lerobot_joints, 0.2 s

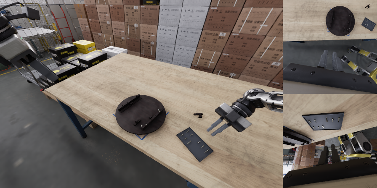R joints 69 87 -99 90 -40 76 49, 308 -366 122, -13 75 -65, -93 -32 -19, 11. L joints 108 51 -85 97 -73 87 -9, 477 185 370, 18 -29 -94, -85 -52 0, 16. Torso joints 423. Base. Head -13 40. Camera 123 -19 546, 75 -17 -64, -22 -97 0
{"right_j1.pos": 68.8, "right_j2.pos": 86.5, "right_j3.pos": -98.5, "right_j4.pos": 89.7, "right_j5.pos": -40.0, "right_j6.pos": 75.5, "right_j7.pos": 48.8, "right_grip.pos": 10, "left_j1.pos": 107.5, "left_j2.pos": 50.7, "left_j3.pos": -85.4, "left_j4.pos": 97.1, "left_j5.pos": -72.9, "left_j6.pos": 86.7, "left_j7.pos": -9.2, "left_grip.pos": 15, "t1.pos": 423.3, "forward.pos": 0.0, "left.pos": 0.0, "turn_left.pos": 0.0, "pan.pos": -12.9, "tilt.pos": 40.0}

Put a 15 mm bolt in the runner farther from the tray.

{"right_j1.pos": 65.6, "right_j2.pos": 82.4, "right_j3.pos": -100.4, "right_j4.pos": 83.5, "right_j5.pos": -37.4, "right_j6.pos": 77.0, "right_j7.pos": 50.8, "right_grip.pos": 10, "left_j1.pos": 107.6, "left_j2.pos": 50.7, "left_j3.pos": -85.4, "left_j4.pos": 97.2, "left_j5.pos": -72.9, "left_j6.pos": 86.7, "left_j7.pos": -9.2, "left_grip.pos": 15, "t1.pos": 423.3, "forward.pos": 0.0, "left.pos": 0.0, "turn_left.pos": 0.0, "pan.pos": -12.9, "tilt.pos": 40.0}
